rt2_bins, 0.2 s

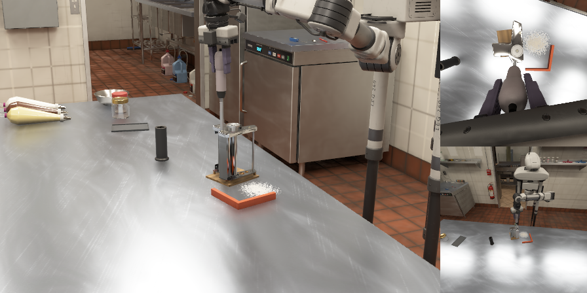R 679 -133 349, -9 -2 -100, -46 89 2, 35. Base. Camera 1286 1445 648, -34 -89 -30, -93 36 -1

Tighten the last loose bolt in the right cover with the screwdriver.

0 128 126 128 130 127 153 196 128 128 128
